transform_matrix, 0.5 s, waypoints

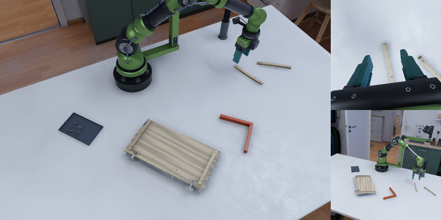R 161 452 78, -8 -3 -100, -29 96 0, 58. Camera 854 -260 967, -53 26 -81, 45 90 0
matrix: -0.953 -0.294 -0.078 0.161 -0.292 0.956 -0.028 0.452 0.083 -0.004 -0.997 0.078; gripper: 0.058

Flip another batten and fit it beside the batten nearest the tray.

matrix: -0.953 -0.294 -0.078 0.156 -0.292 0.956 -0.028 0.450 0.083 -0.004 -0.997 0.054; gripper: 0.029
